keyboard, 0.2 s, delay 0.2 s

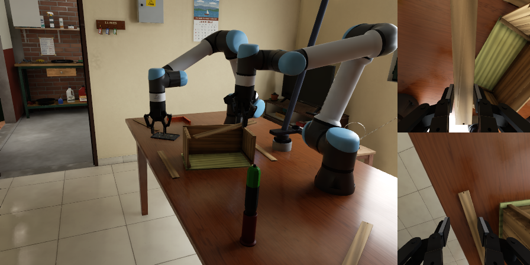R -187 434 1337, 2 100 1, 100 -2 5, 46. L 181 314 1124, -1 100 9, -60 -8 80, 30. Camera 561, 1 31 95, 100 -2 0

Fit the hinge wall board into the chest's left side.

R> d8 f27 s13 q5 x1 L> a4 w44 i1 e5 j1 x10
